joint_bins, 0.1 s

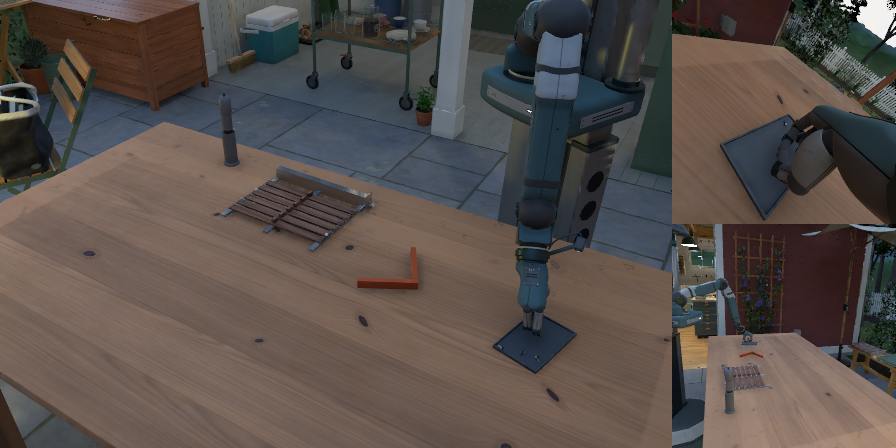R joints -47 65 101 -26 16, 433 438 12, -7 16 -98, 82 57 3, 0, tips 18 38 106, 20 51 108, 7 45 63. Torso joints 710. Base. Camera 1239 1015 880, -43 -71 -55, -85 52 -1

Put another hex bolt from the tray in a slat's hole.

130 122 132 130 128 0 128 128 128 128 128 128 128 128 128 128 128 128 128
